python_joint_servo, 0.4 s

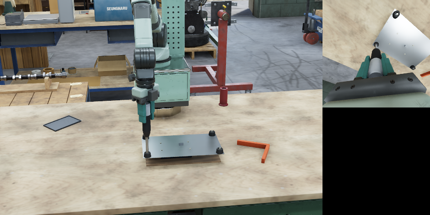R joints 14 45 9 87 -10 48 -43, 545 -110 201, 0 0 -100, -67 75 0, 31. Camera 2013 -197 838, -92 9 -38, 10 99 -2
arm.servo_j([0.251, 0.789, 0.165, 1.521, -0.167, 0.842, -0.755])
arm.gripper.move(0.031)

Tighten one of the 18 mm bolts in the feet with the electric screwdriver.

arm.servo_j([0.256, 0.795, 0.170, 1.531, -0.162, 0.825, -0.759])
arm.gripper.move(0.000)
